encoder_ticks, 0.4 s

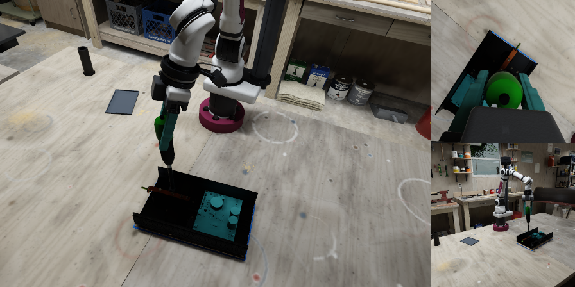R joints -6 13 100 -32 68 48, 410 -6 1022, 20 -17 -97, -81 -59 -6, 37. Camera 760 214 1432, -67 -20 -72, -36 93 8
1984,2190,3186,1687,2819,2589,37

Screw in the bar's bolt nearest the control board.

2050,2173,3242,1785,2730,2531,20
